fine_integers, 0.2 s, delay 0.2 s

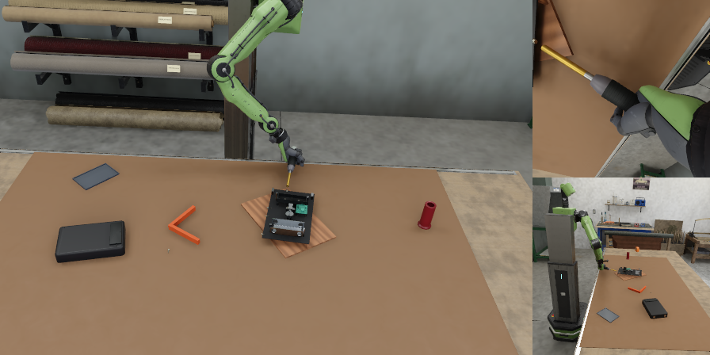R 214 -350 813, 98 -8 -21, -19 15 -97, 0, tips 35 64 103, 20 38 68, 5 37 67, -9 35 62. Base. Camera 188 -2005 1953, -7 80 -60, 99 12 4
21450,-35000,81309,-12004,14920,-10686,0,3483,6361,10272,2036,3751,6810,512,3704,6739,-905,3456,6181,0,0,0

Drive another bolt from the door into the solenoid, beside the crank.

21241,-35875,80937,-12112,14860,-10689,0,3410,6471,10244,2176,4450,5808,608,4603,5837,-954,4336,5342,1,0,3
